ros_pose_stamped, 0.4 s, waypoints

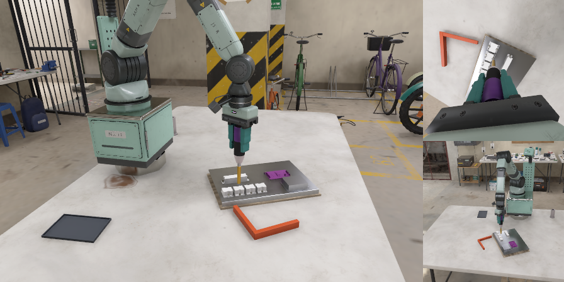R 414 -139 932, -1 -1 -100, -86 51 0, 33. Camera 550 -932 1271, -25 89 -37, 97 26 -2
pose: {position: {x: 0.4137, y: -0.1391, z: 0.9320}, orientation: {x: 0.497, y: -0.868, z: 0.002, w: 0.005}}
gripper: {position: 0.0329}

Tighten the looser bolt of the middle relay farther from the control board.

pose: {position: {x: 0.4117, y: -0.1402, z: 0.9312}, orientation: {x: 0.485, y: -0.875, z: 0.002, w: 0.005}}
gripper: {position: 0.0007}
